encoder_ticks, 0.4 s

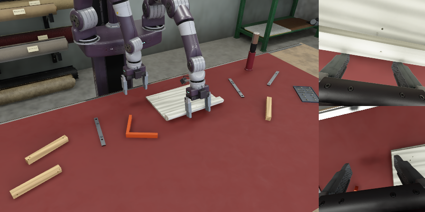R joints -24 10 56 94 0 20 24, 346 -62 833, 0 0 -100, 1 100 0, 94. L joints -6 47 41 51 -3 27 8, 588 143 785, 23 0 -97, 0 100 0, 94. Torso joints 689. Base. Camera 1397 -516 1543, -71 40 -58, 48 88 1
1774,2165,2685,3119,2047,2271,2323,94,1985,2588,2519,2628,2016,2354,2137,94,689,0,0,2048

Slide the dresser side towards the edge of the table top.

1773,2164,2685,3120,2046,2270,2324,94,1985,2549,2523,2654,2019,2369,2139,94,689,0,0,2048
